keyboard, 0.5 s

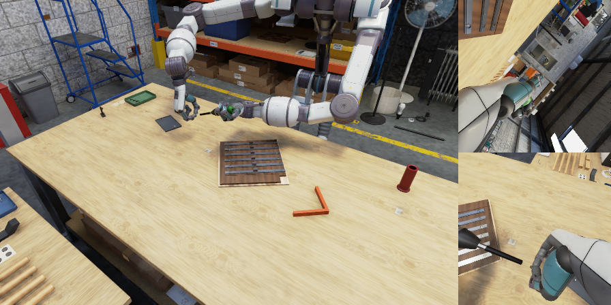R -183 716 1263, 54 81 24, -54 55 -64, 0, tips 24 50 133, 28 65 135, 9 55 84. L -47 550 1113, -43 -86 -26, 36 -43 82, 0, tips 85 -117 98, 32 -63 104, 7 -55 95. Base. Camera 844, -2 60 80, 100 3 0

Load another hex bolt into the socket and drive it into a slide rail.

R> d10 r7 s10
